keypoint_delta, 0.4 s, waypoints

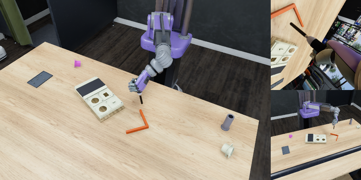R -33 765 788, -87 41 27, -7 44 -90, 0, tips 36 65 102, 19 31 74, 6 29 74, -8 27 69, -18 29 64. Base. Camera 1021, 1 71 71, 100 -1 0

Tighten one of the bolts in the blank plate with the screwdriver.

R425524528512502524508502524t498505497i501500478m500500500r500500499l503501498 B500500500
